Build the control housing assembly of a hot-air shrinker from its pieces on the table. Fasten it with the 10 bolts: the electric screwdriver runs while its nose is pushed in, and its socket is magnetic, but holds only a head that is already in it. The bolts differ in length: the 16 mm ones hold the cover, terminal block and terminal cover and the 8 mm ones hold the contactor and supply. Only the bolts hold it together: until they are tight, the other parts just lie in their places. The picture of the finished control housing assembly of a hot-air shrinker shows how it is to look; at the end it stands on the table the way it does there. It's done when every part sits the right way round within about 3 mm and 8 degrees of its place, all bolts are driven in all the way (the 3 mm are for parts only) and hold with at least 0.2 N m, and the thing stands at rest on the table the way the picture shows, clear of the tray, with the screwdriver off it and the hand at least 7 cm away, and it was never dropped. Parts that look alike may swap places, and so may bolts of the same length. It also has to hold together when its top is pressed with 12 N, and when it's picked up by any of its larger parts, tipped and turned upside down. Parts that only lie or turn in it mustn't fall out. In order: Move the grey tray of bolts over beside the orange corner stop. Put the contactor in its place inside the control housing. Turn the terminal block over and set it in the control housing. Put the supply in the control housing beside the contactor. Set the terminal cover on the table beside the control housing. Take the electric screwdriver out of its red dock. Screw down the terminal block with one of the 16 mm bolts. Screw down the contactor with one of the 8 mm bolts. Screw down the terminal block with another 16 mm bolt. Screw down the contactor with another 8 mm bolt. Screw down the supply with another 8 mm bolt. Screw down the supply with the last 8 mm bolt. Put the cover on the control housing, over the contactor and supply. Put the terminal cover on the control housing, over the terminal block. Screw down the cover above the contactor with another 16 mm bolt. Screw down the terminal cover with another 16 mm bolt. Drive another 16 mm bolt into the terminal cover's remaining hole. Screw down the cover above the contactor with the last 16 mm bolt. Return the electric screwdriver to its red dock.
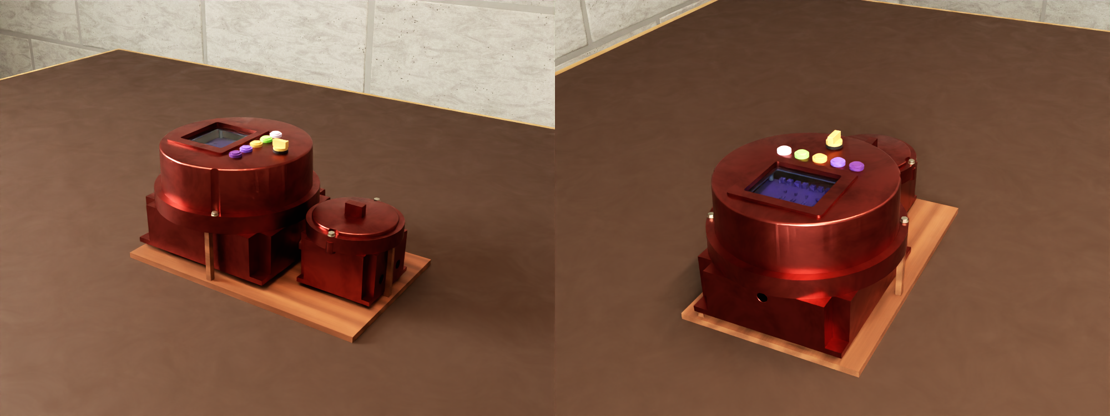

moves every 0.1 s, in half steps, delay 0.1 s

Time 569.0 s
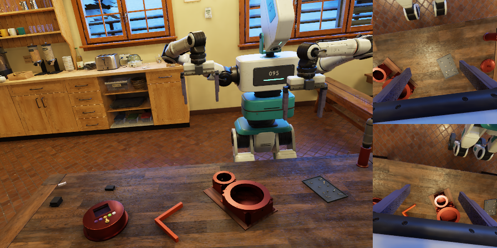C523 R508587515500600500600500497128e476539580 L610606488500600500600500497128e680544516

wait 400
R500494500 L500494500
R500482500e500482500 L500482500e500482500
R500466500e498464500 L500466500e500462500
R500454500e498452500 L500454500e500450500
R500448500e500448500 L500448500e500448500
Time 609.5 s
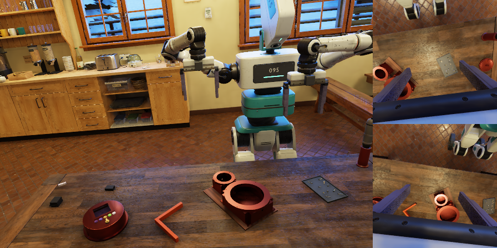C523 R508580515500600500600500497128e476533580 L610598488500600500600500497128e680537516

R500448500e498446500 L500448500e500448498
R500456500e496454501 L500456500e502454498
R500470500e496466499 L500470500e501468496
R500488500 L500488500
R500498500 L500498500
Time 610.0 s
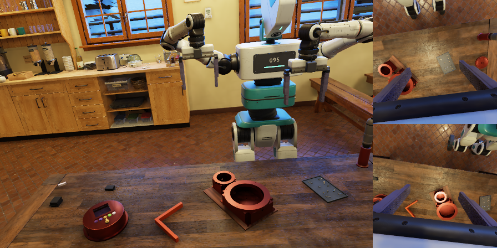C523 R508570515500600500600500497128e476522580 L610589488500600500600500497128e680527515

hold
hold
hold
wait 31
L502506498500500500486
L503516493500498500500
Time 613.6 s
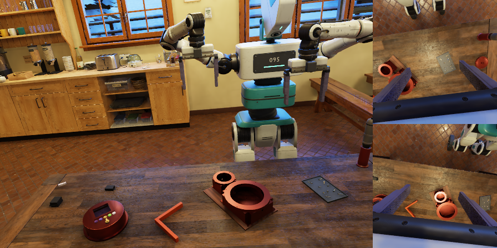C523 R508570515500600500600500497128e476522580 L610589488500600500600500497128e680528515

L508534486500496500500
L512558478500494500500
L517576471500492500500
L520586466500490500500e512538488
L520592462500488500500
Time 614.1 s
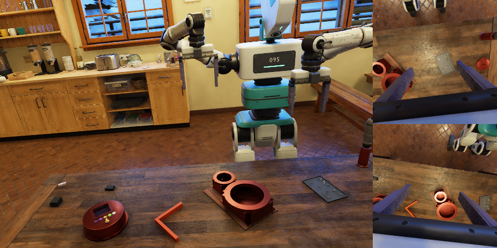C523 R508570515500600500600500497128e476522580 L613603483501600500600499502114e682536513

L522594462498488500500
L522594464498490500500
L520590464498490502500e503542491
L520590462498490502500
L522590462500490500500
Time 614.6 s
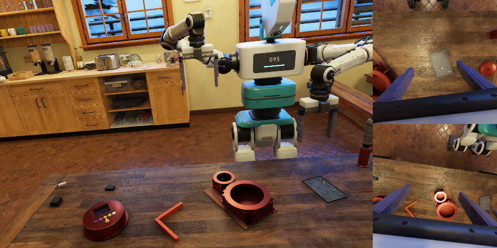C523 R508570515500600500600500497128e476522580 L619629472500600500599500513114e683549510

L522592462500488500500
L519592460498488500500
L518590462498490500500e481548495
L516582467498492500500
L516566473498492500500
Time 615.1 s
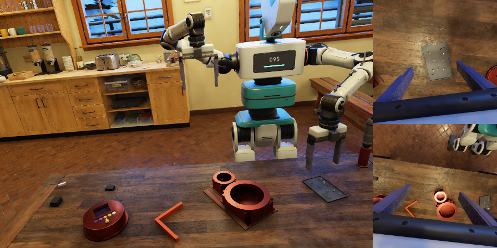C523 R508570515500600500600500497128e476522580 L625656461500600501597500524114e678564508

L511548482
L506526489498498500500
L501510496
L500500498
hold
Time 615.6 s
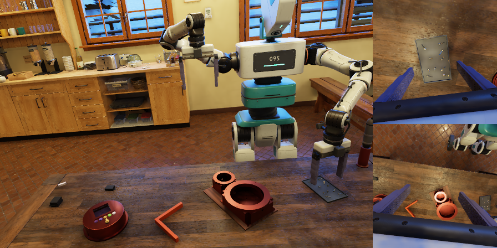C523 R508570515500600500600500497128e476522580 L627663458500600500597500526114e677569508

hold
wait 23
L500506502
L499512504
L499522506500498498500
L499532508
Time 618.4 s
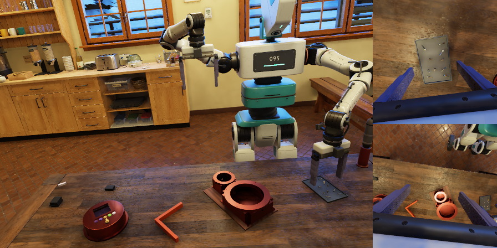C523 R508570515500600500600500497128e476522580 L627666459500600500596500527114e676570508

L499538506500500498500
L498538502
L498532500
L500522500
L500514500
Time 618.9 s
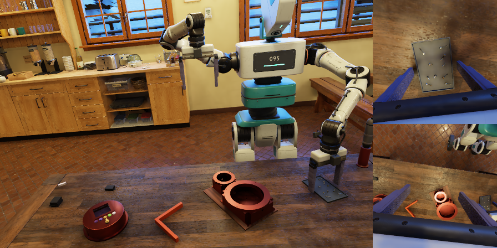C523 R508570515500600500600500497128e476522580 L626675460501600500596499527114e674575509

L500508500
L500504500
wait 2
L500500500500500500460
L500500500500500500460
L500500500500500500460
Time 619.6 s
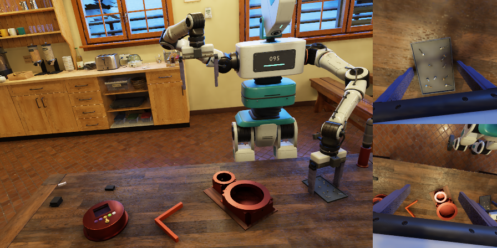C523 R508570515500600500600500497128e476522580 L626676460501600500596499527114e673576509

hold
L500500500500500500460
L502500500500500500490
L502500500500500500490
L502500500500500500490
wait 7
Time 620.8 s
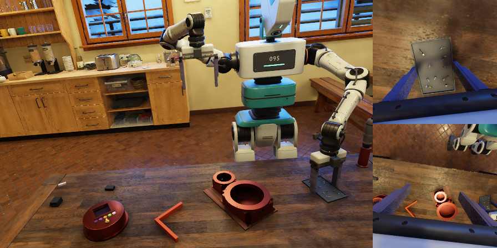C523 R508570515500600500600500497128e476522580 L626676460500600500596500527096e674576509

hold
hold
hold
hold
hold
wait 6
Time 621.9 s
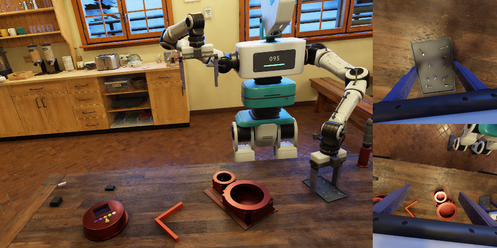C523 R508570515500600500600500497128e476522580 L626676460501600500596500527096e674576509

hold
hold
hold
hold
hold
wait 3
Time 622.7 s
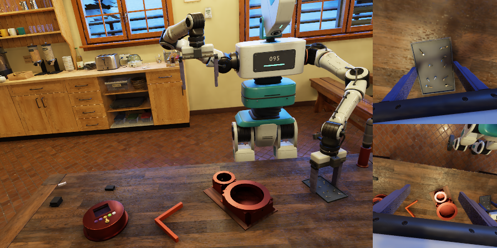C523 R508570515500600500600500497128e476522580 L626676460500600500596500527096e674576509

hold
hold
hold
hold
hold
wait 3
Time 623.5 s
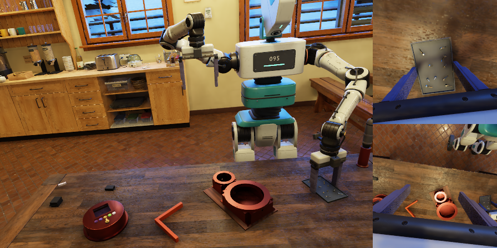C523 R508570515500600500600500497128e476522580 L626676460500600500596500527096e674576509

hold
hold
hold
hold
hold
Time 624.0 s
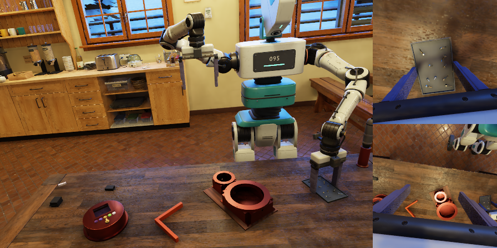C523 R508570515500600500600500497128e476522580 L626676460500600500596500527096e674576509

hold
hold
hold
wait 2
L500498500
L500494500
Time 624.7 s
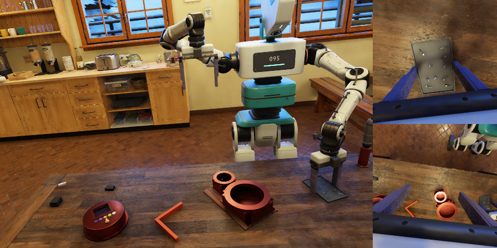C523 R508570515500600500600500497128e476522580 L626676460500600500596500527096e674576509

L500484500
L500472498
L497452496
L498436498e509460494
L498430500
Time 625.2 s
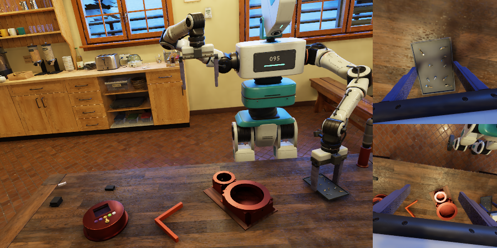C523 R508570515500600500600500497128e476521580 L627670460501600500596499527096e676571509

L498430500500500500500
L500430502
L498424498
L498428500e506458499
L498434500
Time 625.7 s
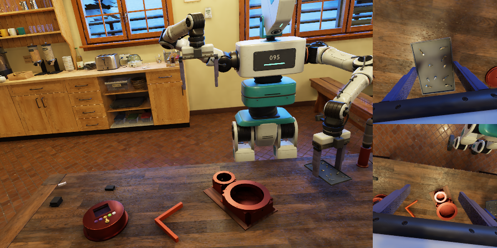C523 R508570515500600500600500497128e475521580 L626651460501600500596499527096e680561508

L502450500
L500466500
L500480500
hold
hold
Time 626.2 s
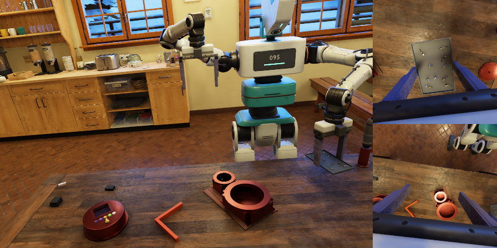C523 R508570515500600500600500497128e475521580 L626642460501600500596499527096e681557508

hold
hold
R500494500 L500490502
R498490502 L498484500 B500500498
R495494507500502500500 L494486499 B499500492
R490498512500504500500 L484492499500504500500 B497500484
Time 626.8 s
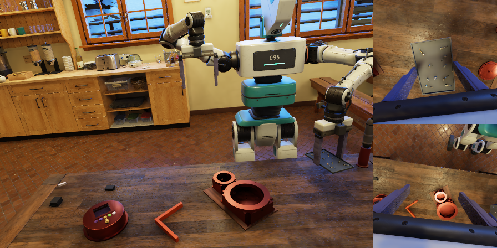C523 R507569516500600500600500495128e475521582 L625641459501600500597500526096e680556508

R483500519500504500500 L471494499500506498500 B496500476
R480500526500506500500 L465492500500506498500 B495500469
R482500525500506500500 L467492500500506500500 B495500463
R486500525500506500500 L469494499498506502500 B494500456
R488500522500506500500 L471494499498506500500 B492501450
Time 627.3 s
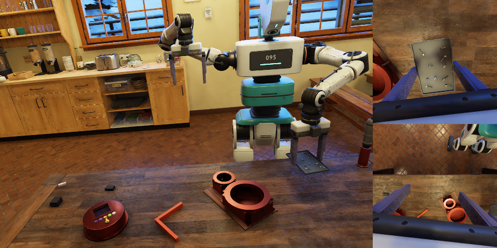C523 R494569538500600500597500477128e472527605 L599641461501600500600499508096e660558501

R486500525500506500500 L470494503500506500500 B491501444
R488498526500506500500 L472492505500506500500 B491500439
R490498524500506500500 L475494507498506500500 B490500434
R492500522 L477494506498504500500 B489501429
R496500521502504502500 L481492507500504500500 B489501426
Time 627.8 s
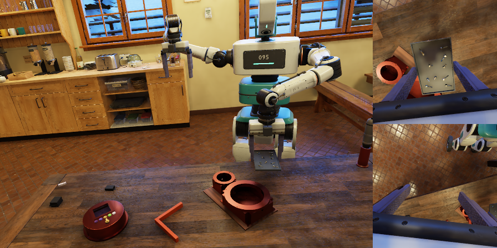C523 R482569578500600499587499450128e477534646 L560641474501600500598499478096e629559498

R499498518502504502500 L485492507500504500500 B489501423
R499498514e504500511 L487494506 B488501421
R500500512500502500500e508496513 L489494506498502502500 B488501419
R502498510 L491492506498502502500 B488501418
R501500508500502500500e505496505 L495492505 B487501418
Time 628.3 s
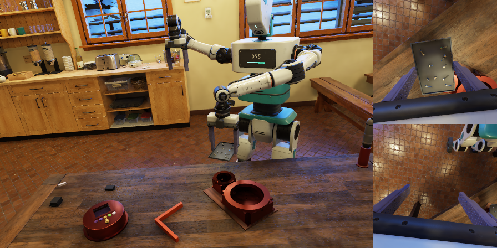C523 R484569631500600500563500422128e499536691 L519641505501600499583499445096e596559504

R501500504 B487501418
B488501419
R502498500 B488501421
R499500496e495498495 L503494495 B489501424
R499500492502498500500 L507494493500498500500 B489500427
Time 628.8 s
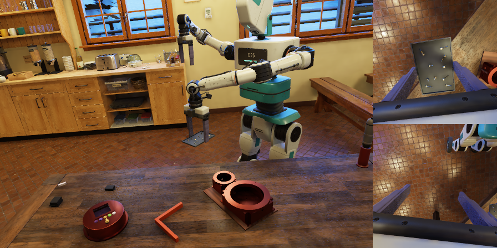C523 R500569672500600500536499407128e534535725 L497641541500600499563499422096e569559518

R496500491502496500500e491496494 L508494488 B490500430
R496498491 L508494488500498500500 B490501434
R496500487500498500500 L507492484500496500500 B491501439
R493498483500496502500e492486491 L509492480500496500500e509490482 B491500445
R489498482500494502500 L510494478500496502500 B492500451
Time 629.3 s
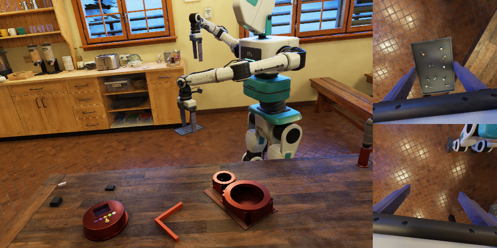C523 R517569694500600500518500402128e566533742 L489641567501600499547499412096e552559530

R487500482500494500500 L510494478500494500500 B494500457
R488498480500496500500 L510494474500494500500 B495500463
R486500480500494500500 L509494472500494500500 B496500470
R484500478500494500500 L511494472500494500500 B496501478
R482498477500494500500 L511494470500494500500 B497500485
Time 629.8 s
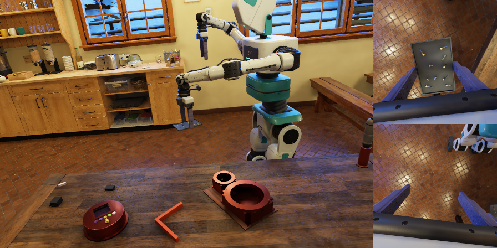C523 R526569703500600500511500401128e583526745 L488641578500600499540499408096e546558533

R484498476500494500500 L511494468502494500500e509490472 B499500493
R484500478498494500500 L509494472502494500500 B502500498
R485500482498494500500 L508494474500494500500 B508500500
R490500488 L507494483 B516500500
R493506493500498500500 L503500491 B525500500
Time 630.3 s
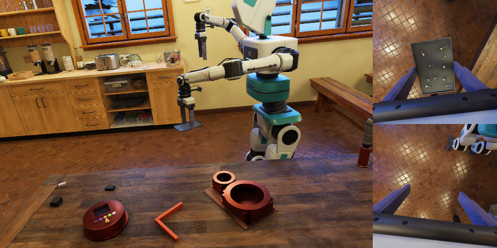C523 R520568698500600500515500401128e578521741 L487641572500600499543499410096e544557527

B532500500
B539500500
B546500500
B552500500
B556500500
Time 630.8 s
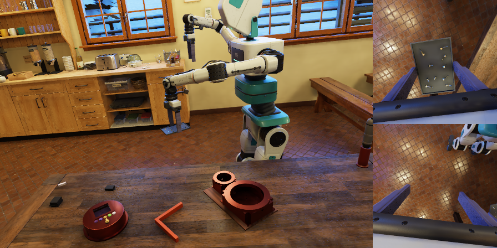C523 R497569694500600500515500401128e555521738 L465641568500600499543499410096e522557523

B560500500
B564500500
B567500500
B569500500
B570500500
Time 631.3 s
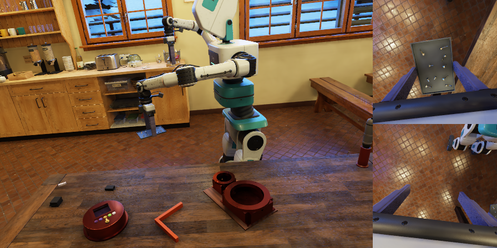C523 R458569688500600500515500401128e520521732 L425642562500600499543499410096e487557518

B570500500
B569500500
B567500500
B564500500
B560500500
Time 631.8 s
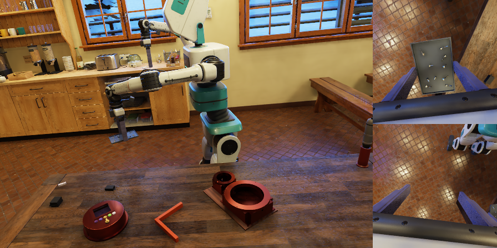C523 R424569683500600500515500401128e483520727 L392642557500600499543499410096e449557512

B555500500
B550500500
B544500500
B538500500
B531500500
